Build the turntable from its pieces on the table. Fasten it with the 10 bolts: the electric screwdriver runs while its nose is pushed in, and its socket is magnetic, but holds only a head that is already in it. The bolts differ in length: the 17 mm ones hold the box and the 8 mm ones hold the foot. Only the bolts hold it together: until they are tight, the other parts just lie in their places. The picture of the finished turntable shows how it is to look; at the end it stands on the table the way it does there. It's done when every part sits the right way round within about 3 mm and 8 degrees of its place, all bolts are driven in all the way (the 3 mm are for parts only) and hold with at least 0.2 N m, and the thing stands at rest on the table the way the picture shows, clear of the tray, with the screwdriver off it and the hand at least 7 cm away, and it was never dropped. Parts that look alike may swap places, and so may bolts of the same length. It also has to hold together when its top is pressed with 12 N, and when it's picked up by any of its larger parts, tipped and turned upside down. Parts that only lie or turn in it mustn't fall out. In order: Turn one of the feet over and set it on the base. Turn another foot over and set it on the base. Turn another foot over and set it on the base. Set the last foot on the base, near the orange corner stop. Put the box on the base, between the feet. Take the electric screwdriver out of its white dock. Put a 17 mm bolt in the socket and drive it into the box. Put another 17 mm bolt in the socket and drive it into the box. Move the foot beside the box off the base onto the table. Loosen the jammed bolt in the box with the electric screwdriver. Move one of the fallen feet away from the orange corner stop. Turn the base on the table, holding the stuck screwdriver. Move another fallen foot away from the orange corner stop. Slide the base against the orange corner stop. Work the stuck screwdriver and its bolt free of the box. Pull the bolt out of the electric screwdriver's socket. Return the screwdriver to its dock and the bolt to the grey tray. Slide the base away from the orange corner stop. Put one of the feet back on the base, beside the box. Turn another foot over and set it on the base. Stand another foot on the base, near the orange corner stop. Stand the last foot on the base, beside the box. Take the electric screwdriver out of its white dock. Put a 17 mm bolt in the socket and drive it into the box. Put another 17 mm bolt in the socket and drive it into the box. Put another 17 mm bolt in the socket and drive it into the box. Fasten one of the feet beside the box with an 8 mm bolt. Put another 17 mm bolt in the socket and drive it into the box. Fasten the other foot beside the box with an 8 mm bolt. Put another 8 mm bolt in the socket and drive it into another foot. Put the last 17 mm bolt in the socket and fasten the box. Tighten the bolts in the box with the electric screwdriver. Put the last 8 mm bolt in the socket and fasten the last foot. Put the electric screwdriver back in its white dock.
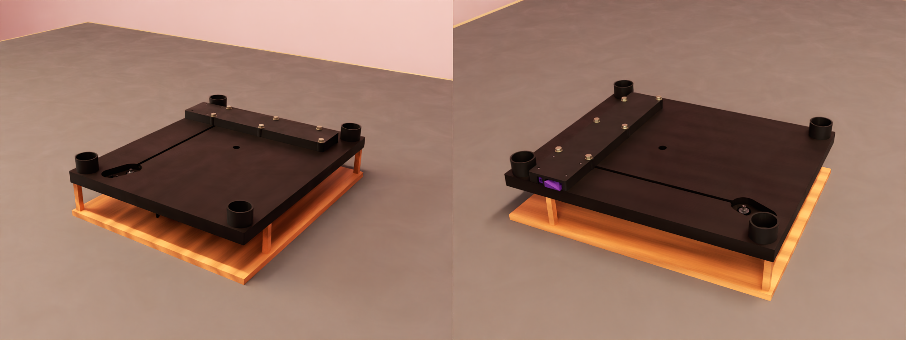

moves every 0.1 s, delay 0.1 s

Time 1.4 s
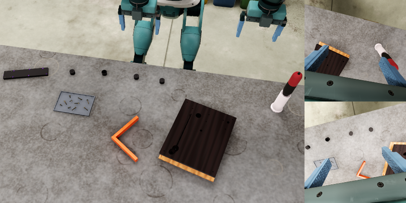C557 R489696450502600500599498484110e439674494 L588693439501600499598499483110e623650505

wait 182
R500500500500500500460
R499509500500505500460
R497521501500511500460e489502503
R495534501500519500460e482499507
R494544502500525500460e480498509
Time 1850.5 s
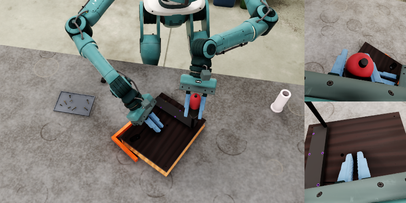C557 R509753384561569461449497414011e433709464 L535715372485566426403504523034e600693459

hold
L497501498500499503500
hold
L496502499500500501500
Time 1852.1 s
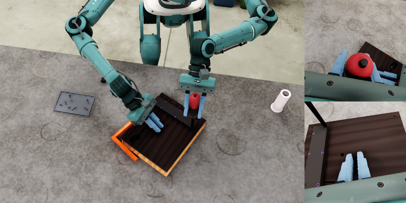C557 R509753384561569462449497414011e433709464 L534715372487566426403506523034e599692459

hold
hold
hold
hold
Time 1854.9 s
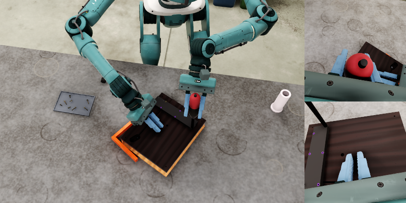C557 R509753384561569461449497414011e433709464 L534715372487566426403506523034e599692459

hold
hold
hold
hold
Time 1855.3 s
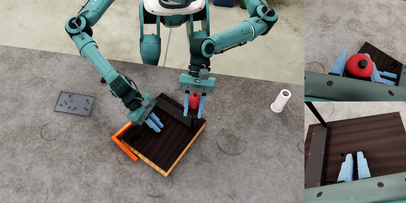C557 R509753384561569461449497414011e433709464 L534715372486566426403506523034e599692459

hold
hold
L497502498
hold
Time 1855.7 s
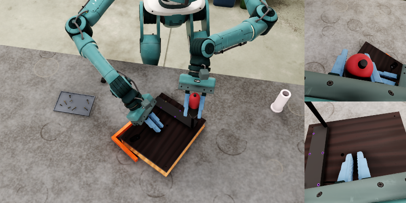C557 R509753384561569461449497414011e433709464 L534715372487566426403506523034e599692459

hold
hold
hold
L497503498
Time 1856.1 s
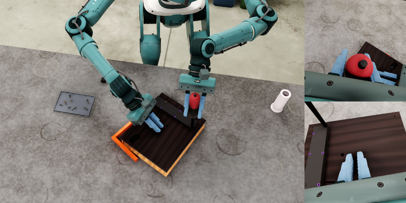C557 R509753384561569462449497414011e433709464 L534715372487566427403506523034e599692459

L497502499
L497503498
L497502498
hold
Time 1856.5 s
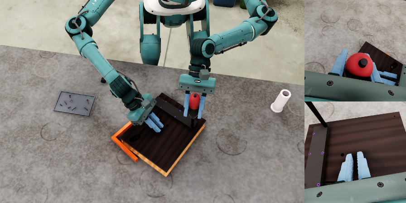C557 R509753384561569461449497414011e433709464 L534715372487567427403506523034e599692459

L497503498500500503521
hold
hold
hold
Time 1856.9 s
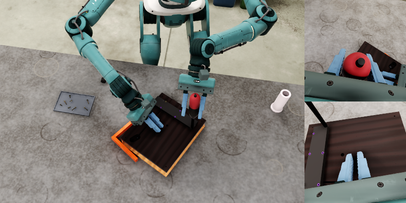C557 R509753384561569461449497414011e433709464 L533716372485566427403504523051e599693459

hold
hold
L500501499500501500500
L498501499500506500500
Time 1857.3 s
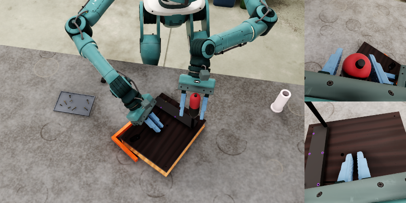C557 R509753384561569461449497414011e433709464 L534716372485566426403503523054e599693459

L497502499500512500500
L496502500500517500500
L494502502500520500500
L493502503501522500500
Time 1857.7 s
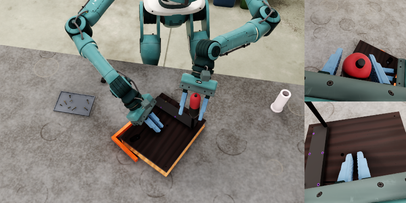C557 R509753384561569461449497414011e433709464 L532716372470566431409503542054e604695460

L492502503501524500500
L494502504501524500500
L494501505501524500500
L494501504501523500500
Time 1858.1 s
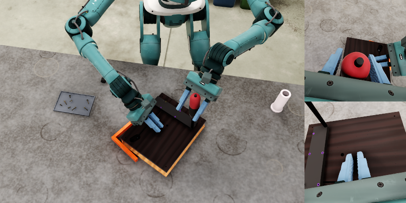C557 R509753384561569461449497414011e433709464 L528716374448566447430502571054e605697460

L495502504501521500500
L496502503500518500500
L497502502500514500500
L498502501500508499500
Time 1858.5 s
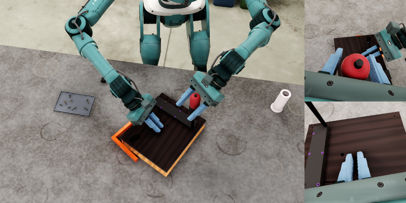C557 R509753384561569461449497414011e433709464 L526716376435566463452501588054e602697460

L499501499500502499460
L499501499500500500460
L500501499500500500460
L500502499501500500467
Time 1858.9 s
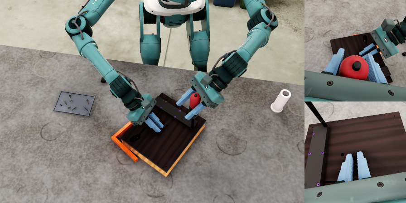C557 R509753383561569461449497414011e433709464 L525716377433566467458502591040e601697459

hold
L499502500500500500500
hold
hold
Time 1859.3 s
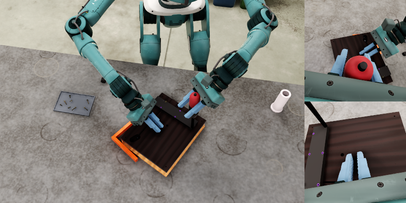C557 R509753383561569461449497414011e433709464 L526716377433567468458502591034e601697459

hold
hold
hold
L497501499
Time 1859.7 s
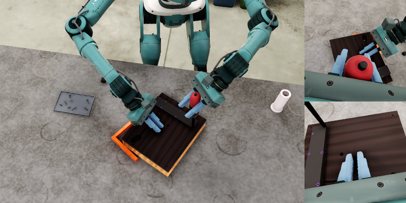C557 R509753383561569461449497414011e433709464 L526716377433567468458501591034e601697459

hold
hold
hold
hold
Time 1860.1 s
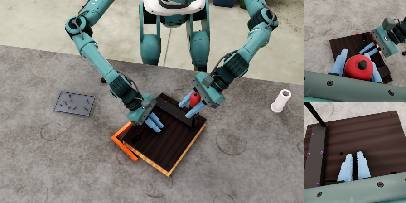C557 R509753384561569461449497414011e433709464 L526716377433567468458501591034e601696459

hold
hold
hold
hold
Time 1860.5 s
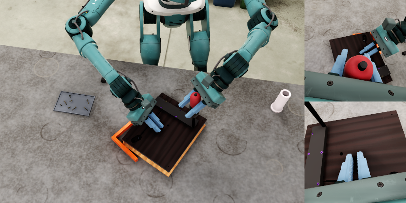C557 R509753383561569461449497414011e433709464 L526716377433567468458501591034e601697459

hold
hold
hold
hold
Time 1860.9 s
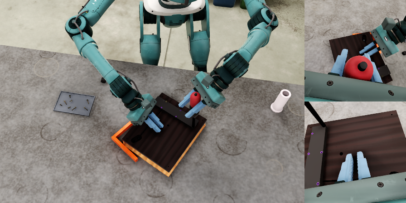C557 R509753384561569461449497414011e433709464 L526716377433567468458501591034e601696459

hold
hold
hold
hold
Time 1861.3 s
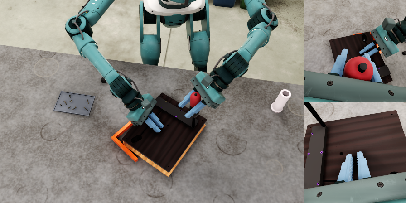C557 R509753383561569462449497414011e433709464 L526716377433567468458501591034e601696459

hold
hold
hold
hold
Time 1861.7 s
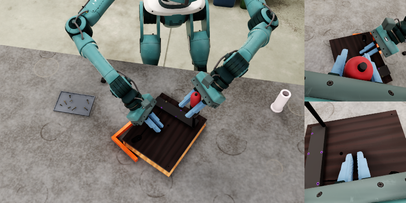C557 R509753384561569461449497414011e433709464 L526716377433567468458501591034e601696459

hold
hold
L497501499
hold
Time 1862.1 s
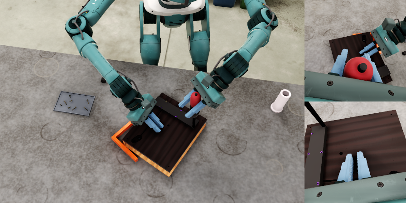C557 R509753383561569461449497414011e433709464 L526716377433567468458501591034e601696459

L497502498499498501500
L498502496499495501500
L500502495500491501500
L500502494500488500500
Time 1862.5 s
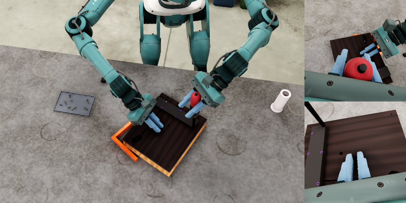C557 R509753383561569461449497414011e433709464 L526715377434567466455501589033e601697459

L500502494499487500500
L501503493500485501500
L502503493500484501500
L502503492500483501500
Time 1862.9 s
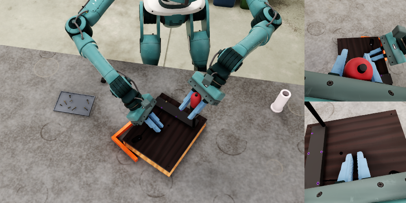C557 R509753384561569461449497414011e433709464 L528716374444567452436502577034e605695460

L503503492500481501500
L504502492500480501500
L506503493500480502500
L506504493501480502500
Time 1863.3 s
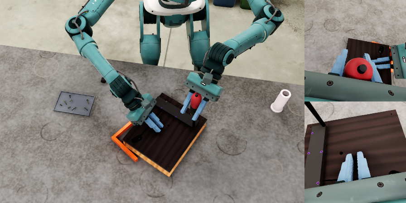C557 R509753384561569461449497414011e433709464 L531715372458567439419503559034e605693460

L507504493501479502500
L507503494501479502500
L507503494501479502500
L507503495501480502500
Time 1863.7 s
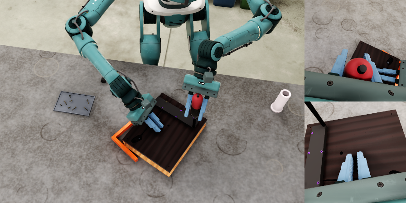C557 R509753384561569462449497414011e433709464 L535715370481567428404504528034e600690459

L507504496501481503500
L507504496501482503500
L507503497501483503500
L507503497501485503500
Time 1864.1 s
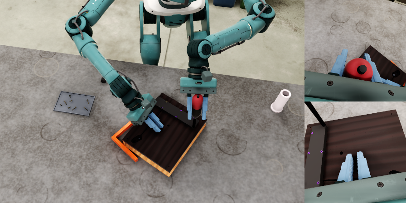C557 R509753384561569462449497414011e433709464 L539715370502567425400505502034e593689458

L507504497500487503500
L506504497501488503500
L505504497501490503500
hold
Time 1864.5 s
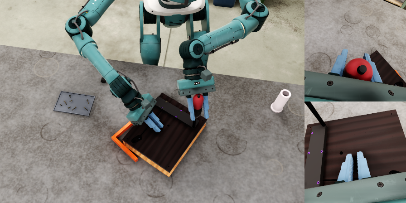C557 R509753384561569461449497414011e433709464 L541715370516566427402505483034e588688458

hold
hold
hold
hold
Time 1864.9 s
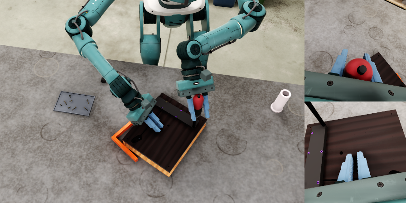C557 R509753384561569461449497414011e433709464 L542715370518566427402505481034e588688458

hold
hold
hold
hold
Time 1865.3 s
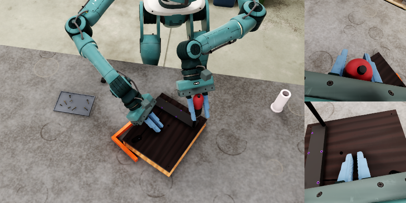C557 R509753384561569461449497414011e433709464 L542715370518566427402505481033e587688458

hold
hold
hold
hold
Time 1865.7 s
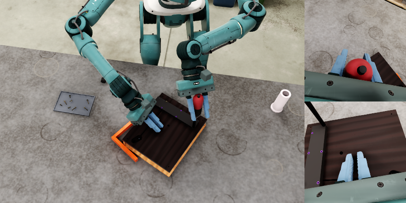C557 R509753384561569461449497414011e433709464 L542715370518566427402505481034e587688458

hold
hold
hold
hold
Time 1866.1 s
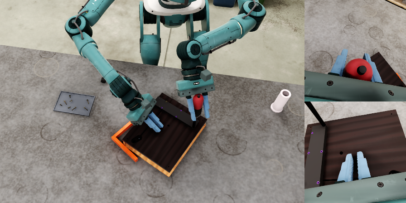C557 R509753384561569461449497414011e433709464 L542715370518566427402505481034e587688458

hold
hold
hold
hold
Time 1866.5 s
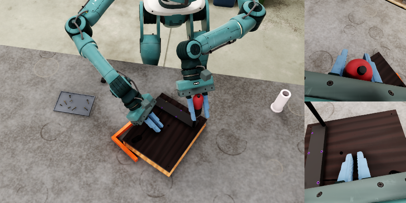C557 R509753384561569461449497414011e433709464 L542715371518566427402505481034e587688458

hold
hold
hold
hold
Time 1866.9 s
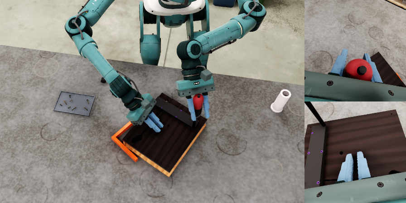C557 R509753384561569461449497414011e433709464 L542715370518566427402505481034e587688458

hold
hold
hold
hold
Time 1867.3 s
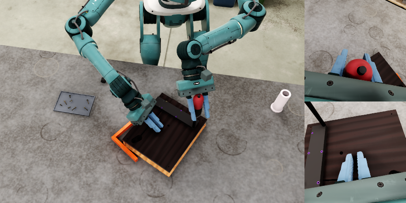C557 R509753384561569461449497414011e433709464 L542715370518567428402505481034e587688458

hold
hold
L502504496
hold
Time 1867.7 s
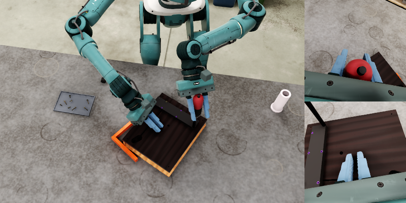C557 R509753384561569461449497414011e433709464 L542715370518567428402505481034e587688458

hold
hold
hold
hold
